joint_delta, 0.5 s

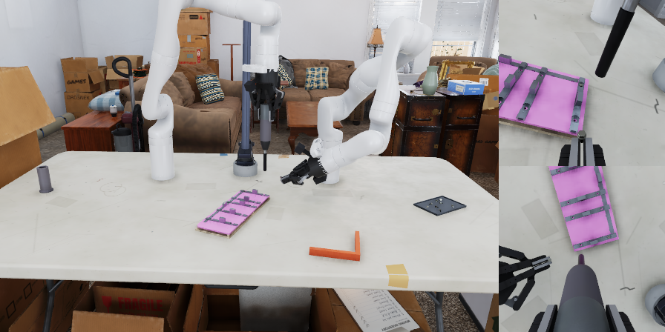R joints 51 22 -20 80 7 79 -109, 258 83 307, -1 0 -100, -62 -79 1, 38. L joints -27 51 -21 125 -40 51 145, 297 162 94, -34 -78 -52, -94 25 24, 2. Camera 1581 91 585, -94 -4 -33, -5 100 0

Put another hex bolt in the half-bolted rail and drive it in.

R500500500498500502500490 L489577395515493415633499
